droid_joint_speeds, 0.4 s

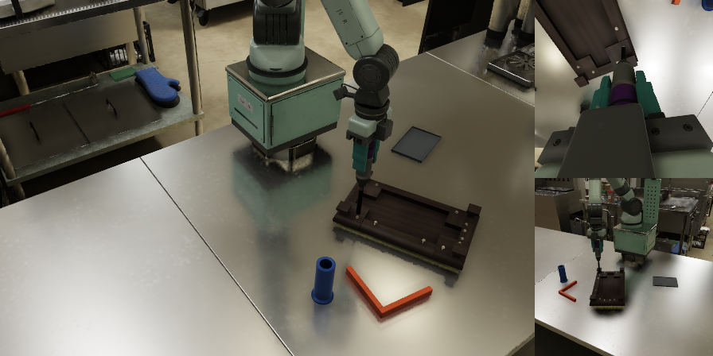R joints 37 31 39 126 -36 32 14, 385 -62 205, 4 0 -100, 25 -97 1, 33. Camera 972 -709 882, -63 42 -65, 56 83 0

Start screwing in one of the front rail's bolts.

[-0.08, 0.10, 0.07, -0.33, 0.13, 0.28, -0.07, 0.75]
